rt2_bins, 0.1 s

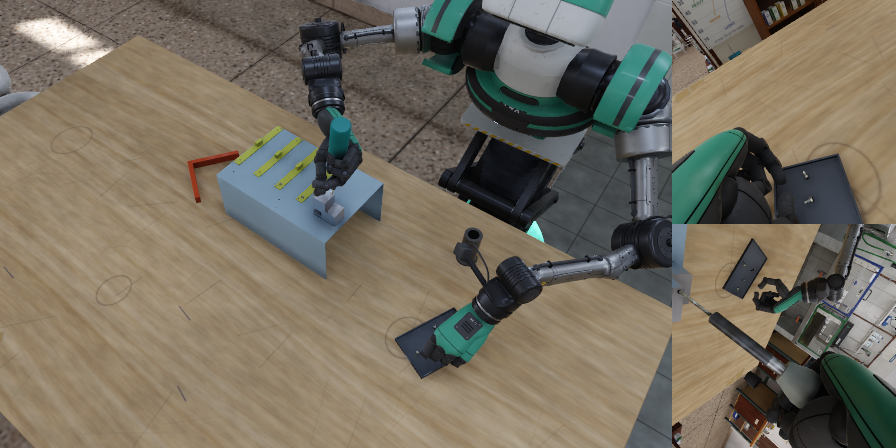R 654 -146 309, 94 12 -31, -21 93 -29, 0, tips 15 51 120, 23 45 124, 5 37 118, -10 39 72, -22 38 69. L 657 129 44, -4 -23 -97, -98 18 0, 3, tips 18 -34 106, 18 -59 108, 7 -44 74, -9 -40 66, -21 -39 60. Base. Camera 1146 260 1013, -50 -38 -78, -60 80 -1

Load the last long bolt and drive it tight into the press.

0 125 124 130 136 121 128 255 128 128 128 128 128 128 128 128 128 128 128 128 128 128 128 128 128 128 128 128 128 248 128 128 128 128 128 128 128 128 128 128 128 128 128 128 128 128 128 128
